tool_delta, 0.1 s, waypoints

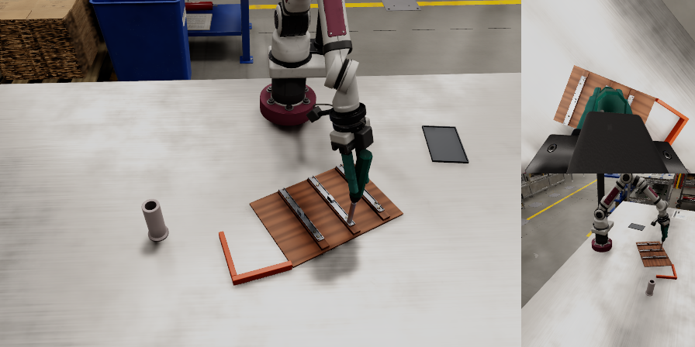R 204 676 628, 24 94 -23, -70 1 -71, 27. Camera 1591, 0 72 70, 100 0 0

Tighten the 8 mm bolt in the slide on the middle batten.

R499499503500500500473
